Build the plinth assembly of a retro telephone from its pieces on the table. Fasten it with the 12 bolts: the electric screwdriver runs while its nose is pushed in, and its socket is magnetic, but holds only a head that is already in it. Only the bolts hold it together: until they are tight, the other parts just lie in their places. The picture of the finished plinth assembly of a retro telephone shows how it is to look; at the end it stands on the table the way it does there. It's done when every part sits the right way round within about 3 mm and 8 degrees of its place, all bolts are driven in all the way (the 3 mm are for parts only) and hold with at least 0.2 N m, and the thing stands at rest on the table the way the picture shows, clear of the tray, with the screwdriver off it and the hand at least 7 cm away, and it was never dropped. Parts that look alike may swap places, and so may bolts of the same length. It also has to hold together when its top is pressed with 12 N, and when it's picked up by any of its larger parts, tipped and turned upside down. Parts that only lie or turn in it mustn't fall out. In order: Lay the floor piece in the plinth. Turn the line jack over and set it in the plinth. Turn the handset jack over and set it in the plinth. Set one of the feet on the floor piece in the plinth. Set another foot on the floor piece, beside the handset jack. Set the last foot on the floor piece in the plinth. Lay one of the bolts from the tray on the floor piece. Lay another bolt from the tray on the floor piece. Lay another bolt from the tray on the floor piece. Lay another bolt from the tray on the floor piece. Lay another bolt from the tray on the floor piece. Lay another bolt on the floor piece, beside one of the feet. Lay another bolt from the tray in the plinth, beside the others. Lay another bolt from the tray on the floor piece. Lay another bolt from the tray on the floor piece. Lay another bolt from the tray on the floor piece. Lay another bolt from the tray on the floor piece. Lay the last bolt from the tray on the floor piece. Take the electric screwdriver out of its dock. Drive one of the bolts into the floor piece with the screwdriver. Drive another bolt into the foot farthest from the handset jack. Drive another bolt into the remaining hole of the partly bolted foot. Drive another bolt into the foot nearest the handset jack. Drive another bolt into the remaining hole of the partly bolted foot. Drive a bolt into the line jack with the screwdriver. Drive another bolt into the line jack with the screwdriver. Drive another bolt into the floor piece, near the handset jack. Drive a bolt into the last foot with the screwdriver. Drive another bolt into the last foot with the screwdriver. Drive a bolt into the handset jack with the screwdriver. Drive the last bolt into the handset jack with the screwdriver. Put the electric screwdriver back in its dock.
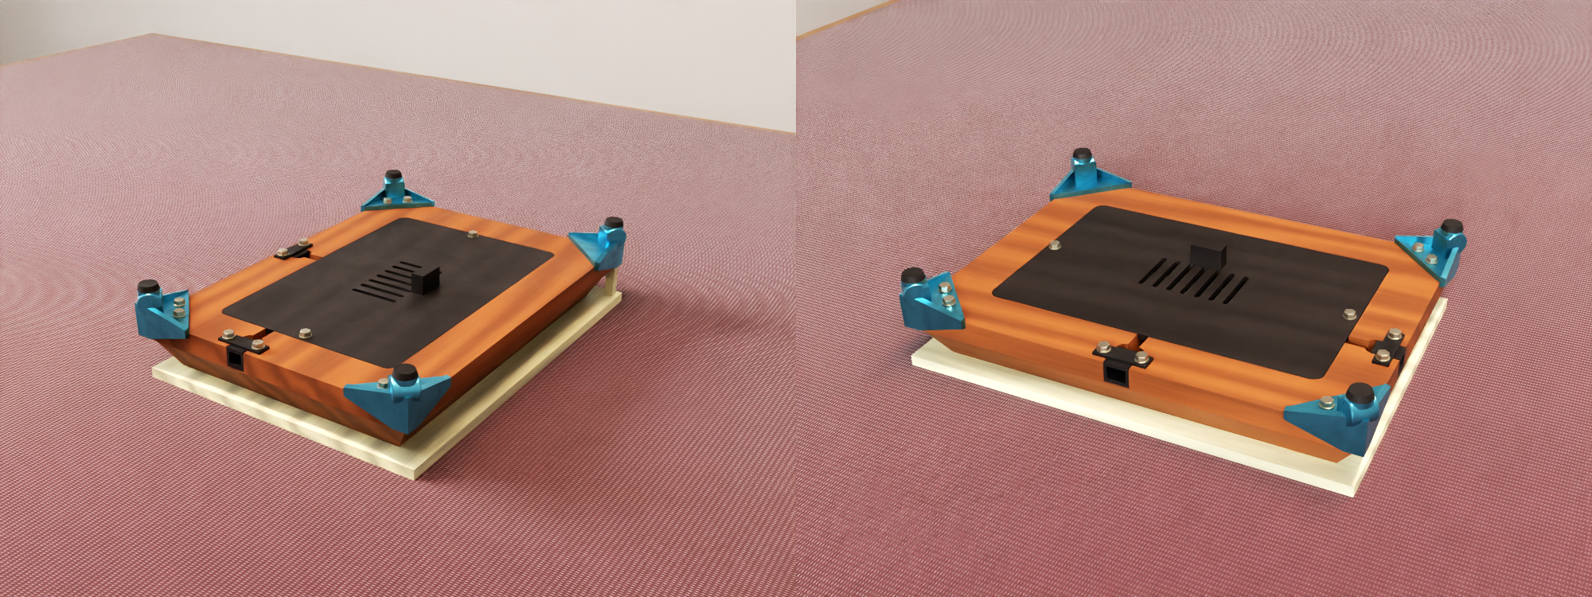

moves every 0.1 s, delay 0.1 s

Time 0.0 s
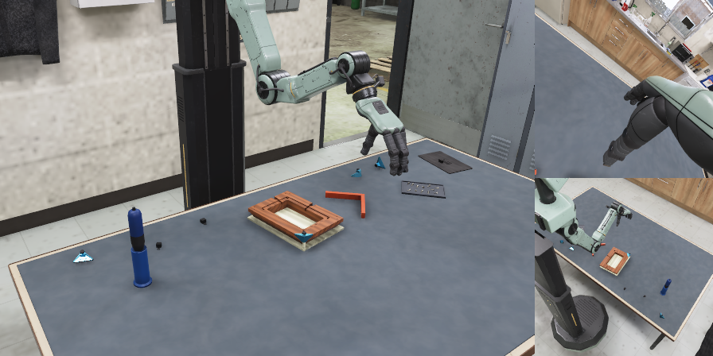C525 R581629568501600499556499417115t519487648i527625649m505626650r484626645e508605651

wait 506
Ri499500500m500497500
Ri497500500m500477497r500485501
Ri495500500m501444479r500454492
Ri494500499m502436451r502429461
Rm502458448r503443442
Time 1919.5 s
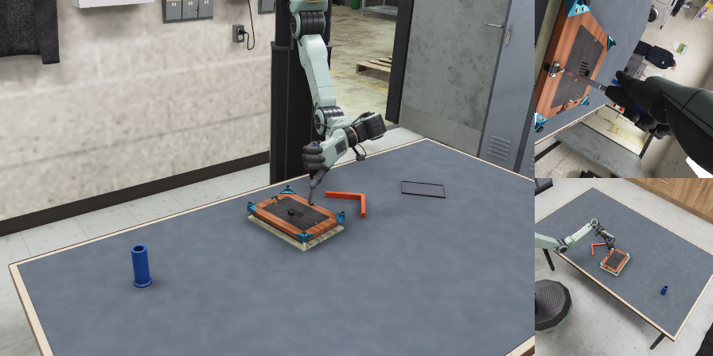C525 R526653612407527525476507403000t581614594i528539588m507536572r484535561e560653706

R504503500499500502500
R501502500
R499502501
R499503501
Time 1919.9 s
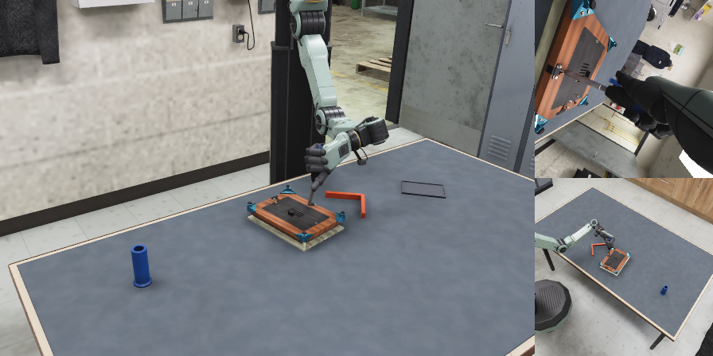C525 R527654612406524524476505403000t581614594i528539588m507536572r484535561e561653707

R499504500
R499505500501500500500
R499506500
R498506501
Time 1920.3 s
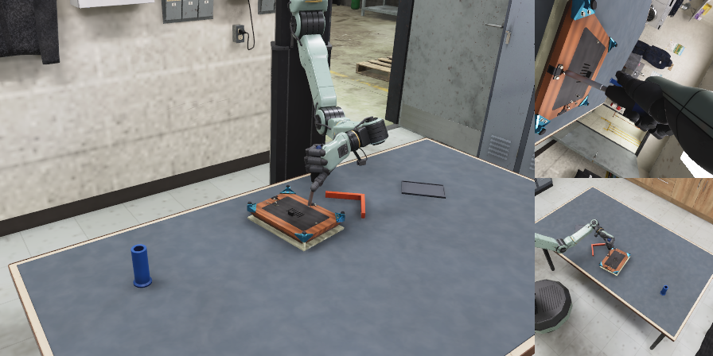C525 R527655612406525524476505403000t581614594i528539588m507536572r484535561e561653707

R499504500
hold
hold
hold
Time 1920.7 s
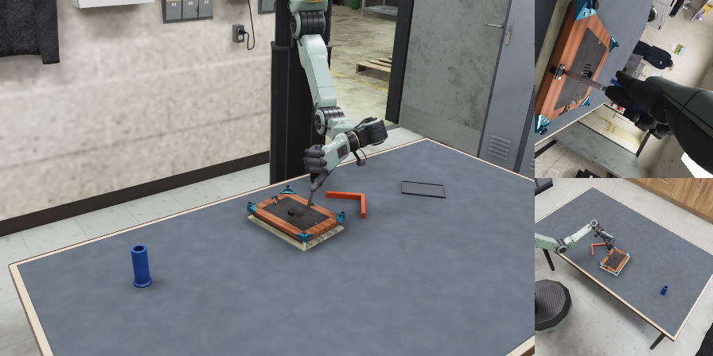C525 R527655612406525524477506403000t581614594i528539588m507536572r484535561e561653707

hold
hold
hold
hold
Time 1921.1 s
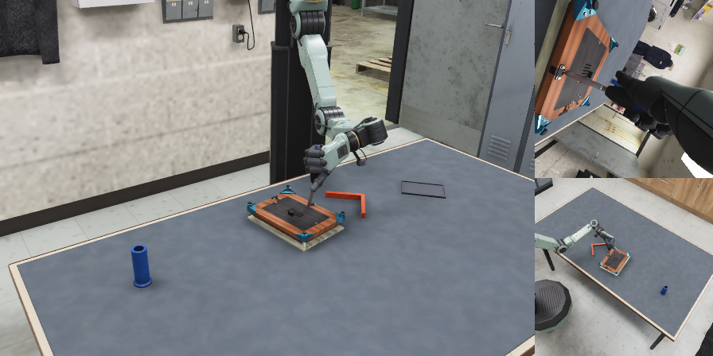C525 R526655612406525524477506403000t581614594i528539588m507536572r484535561e561653707

hold
hold
hold
hold
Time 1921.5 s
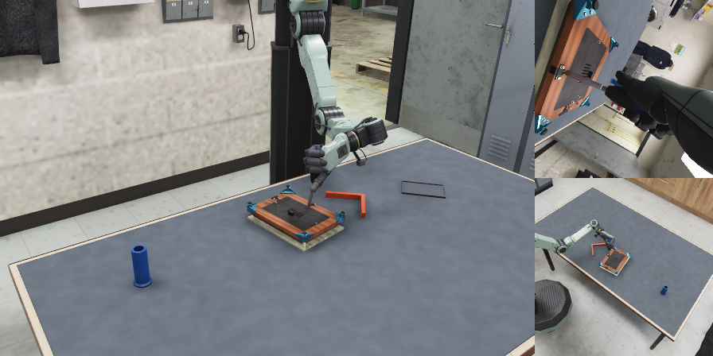C525 R526655612406525524477506403000t581614594i528539588m507536572r484535561e561653707

hold
hold
hold
R500502500
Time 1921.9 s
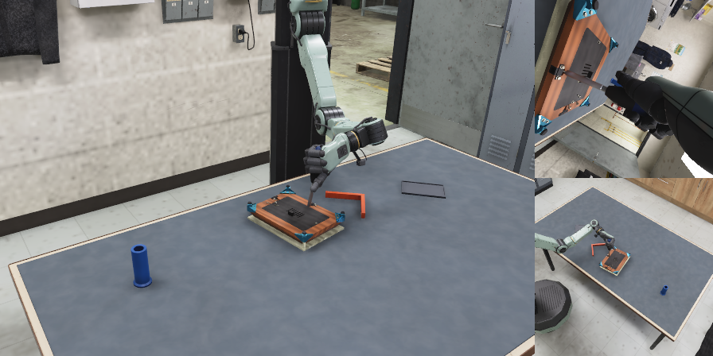C525 R526655612406525524477506403000t581614594i528539588m507536572r484535561e561653707

R501499499
R502496499
R502495500
R502491500
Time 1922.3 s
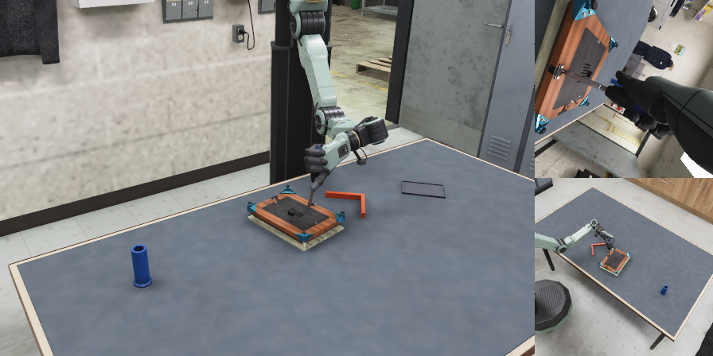C525 R527654612406524524477506403000t581614594i528539588m507536572r484535561e561653707

R502489500
R501492500
hold
hold
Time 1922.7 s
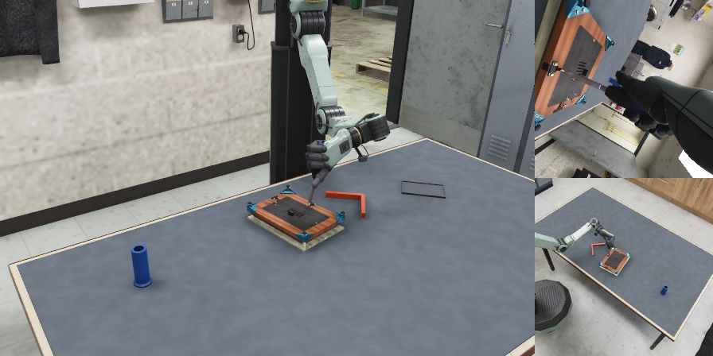C525 R528651612406524524476506403000t581614594i528539588m507536572r484535561e562652706

hold
hold
hold
hold
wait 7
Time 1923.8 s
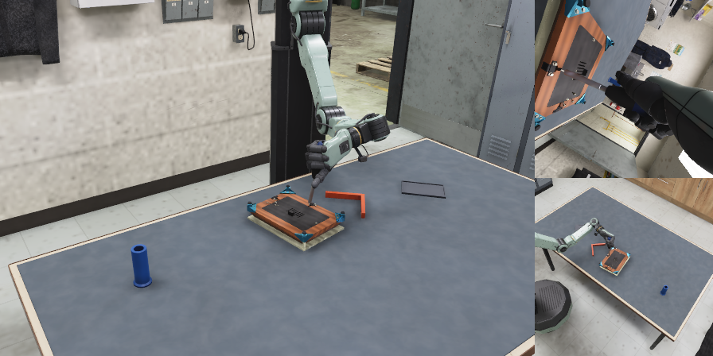C525 R527651612406524524476506403000t581614594i528539588m507536572r484535561e562652706

hold
hold
hold
hold
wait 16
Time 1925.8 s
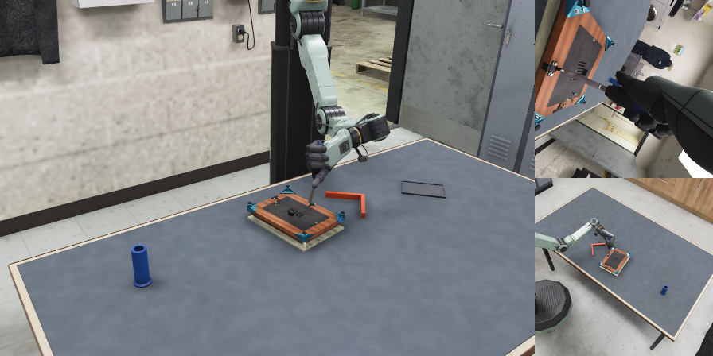C525 R527651612406524524476506403000t581614594i528539588m507536572r484535561e562652706

hold
hold
hold
hold
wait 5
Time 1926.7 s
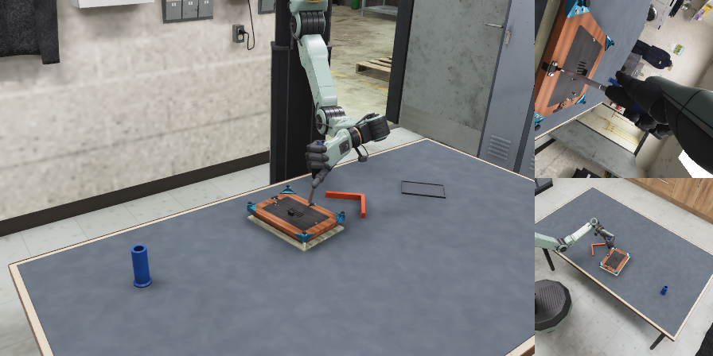C525 R527651612406524524476506403000t581614594i528539588m507536572r484535561e562652706

hold
hold
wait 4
R499494501500499499500
R497487500500497499500
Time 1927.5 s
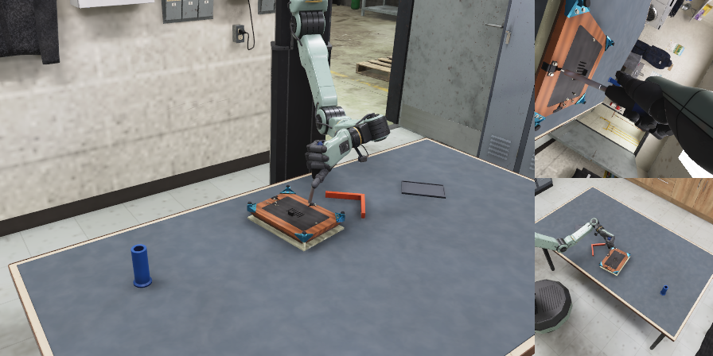C525 R527651612406524524476506403000t581614594i528539588m507536572r484535561e562652706

R493486499500493499500
R489489497500488499500
R485492496501484498500
R483493495501482498500
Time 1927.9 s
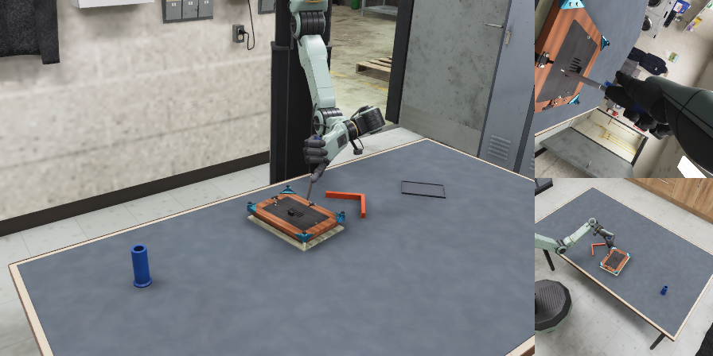C525 R525646611404524514487507401000t581614594i528539588m507536572r484535561e559655709

R483494495500481499500
R484495495500481499500
R485496495501481498500
R485496494501482498500
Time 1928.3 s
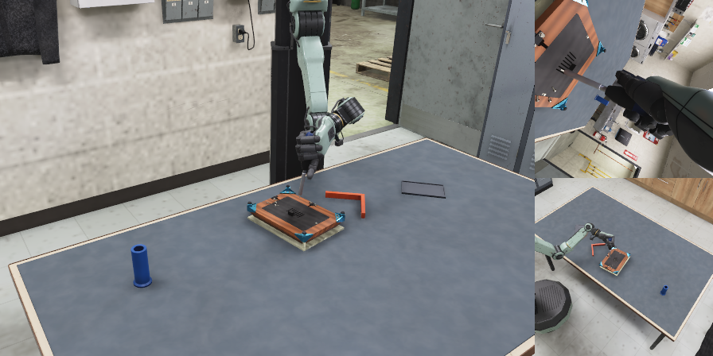C525 R518644608404526487515508401000t581614594i528539588m507536572r484535561e552662717

R484497494501482498500
R484499493501481498500
R485499493501481498500
R486499493501481498500
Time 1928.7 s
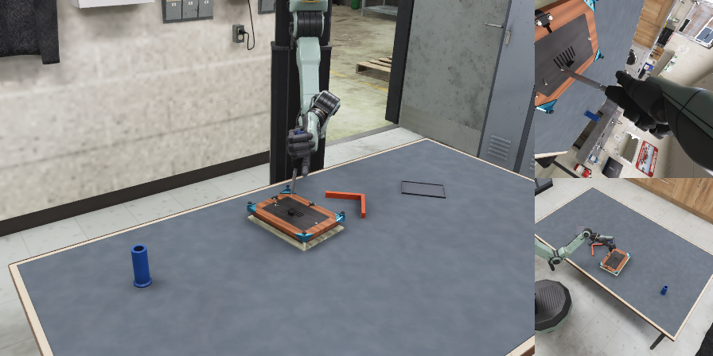C525 R511643604412528462542509410000t581614594i528539588m507536572r484535561e544666722

R487499494501481498500
R487500494501482498500
R487500494501482498500
R488500494501481498500
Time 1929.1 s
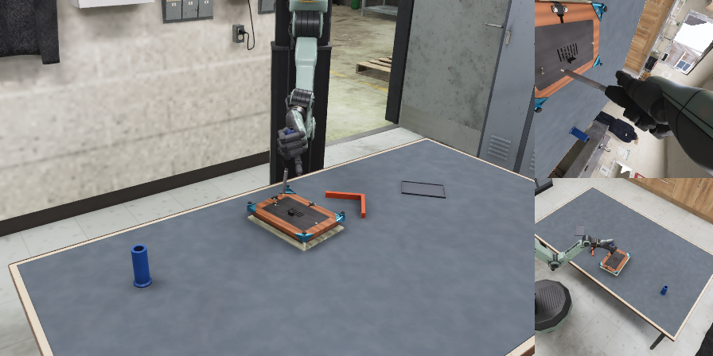C525 R506643600426530440565509425000t581614594i528539588m507536572r484535561e535667724

R488500495502481498500
R488501495502481498500
R489501495502481498500
R489502495502481498500
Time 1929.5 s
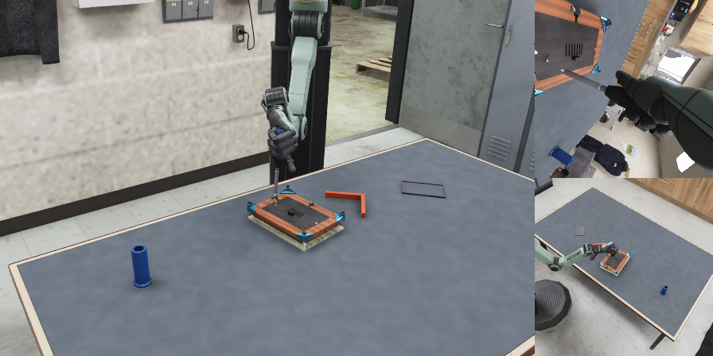C525 R502643597446532422584509446000t581614594i528539588m507536572r484535561e527665723

R489502495502481498500
R490503496502481498500
R491503496502481498500
R491503496503481498500
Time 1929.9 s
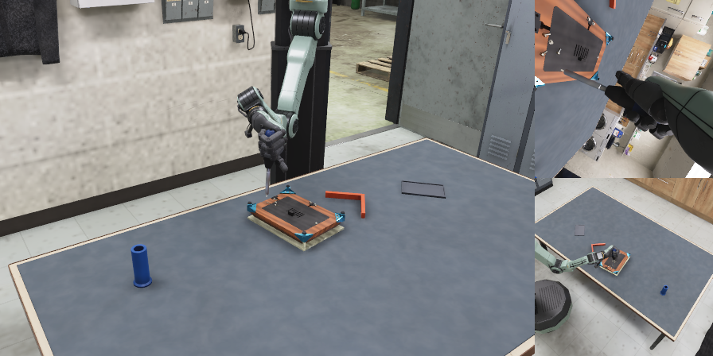C525 R498644595470534411596508472000t581614594i528539588m507536572r484535561e517661719

R491504496503481498500
R490505497502481498500
R492507498502484498500
R494508499502488499500
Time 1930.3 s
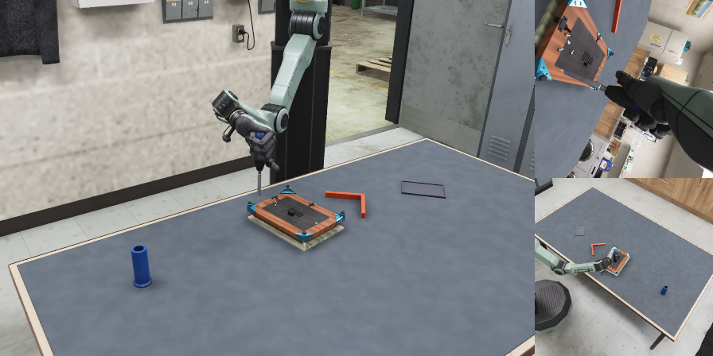C525 R495646593498536407600507500000t581614594i528539588m507536572r484535561e506652712

R497507500502493500500
hold
hold
hold
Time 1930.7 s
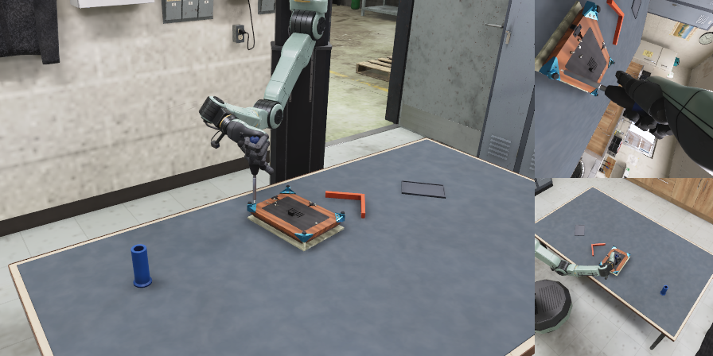C525 R494649593509537407599506512000t581614594i528539588m507536572r484535561e502648709

hold
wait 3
R500499501501500500500
hold
hold
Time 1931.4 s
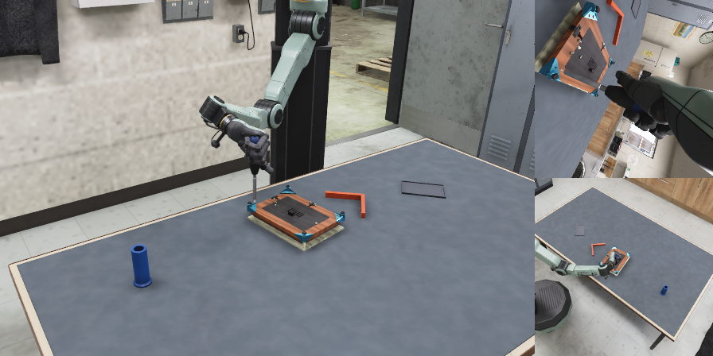C525 R494649593509537408599506512000t581614594i528539588m507536572r484535561e502648709

hold
hold
hold
hold
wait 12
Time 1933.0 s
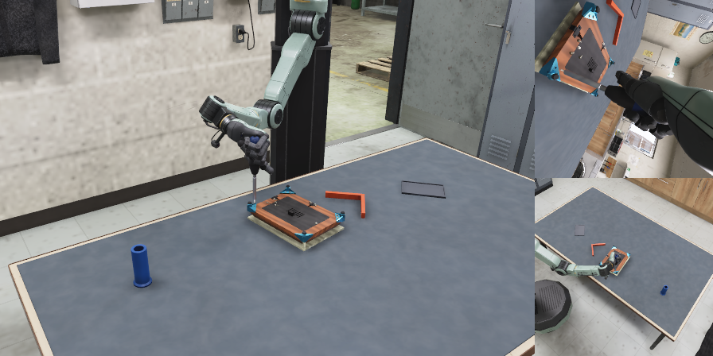C525 R494649593509537408599506512000t581614594i528539588m507536572r484535561e502648709

hold
hold
hold
hold
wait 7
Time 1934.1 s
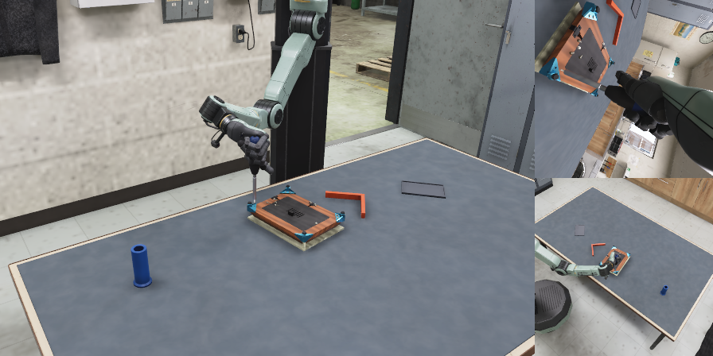C525 R494649593509537408599506512000t581614594i528539588m507536572r484535561e502648709

hold
hold
hold
hold
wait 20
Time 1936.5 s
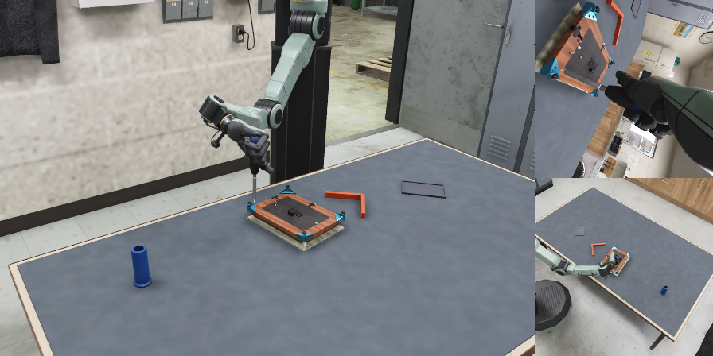C525 R494649593509537408599506512000t581614594i528539588m507536572r484535561e502648709

hold
hold
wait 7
R500504500
R500509500
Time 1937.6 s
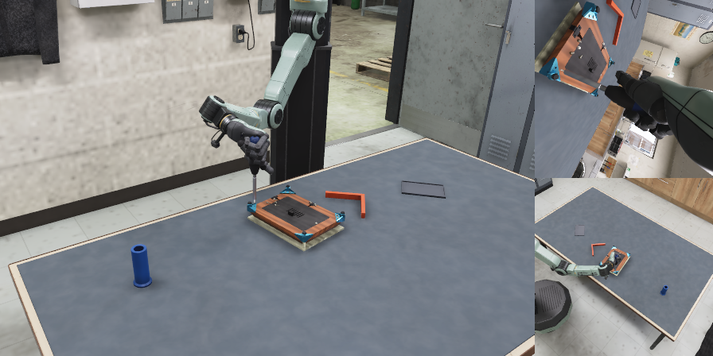C525 R494649593509537408599506512000t581614594i528539588m507536572r484535561e502648709

R500507500
hold
hold
hold
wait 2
